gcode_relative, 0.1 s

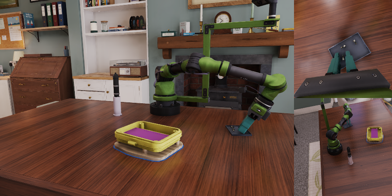R 222 405 21, -2 -50 -87, -100 5 0, 20. Camera 1210 401 343, -90 -38 -20, -38 92 -2

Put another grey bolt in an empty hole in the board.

G91 G1 X0.1 Y-0.2 Z-0.3 A0.0 B0.0 C0.0 S18.9
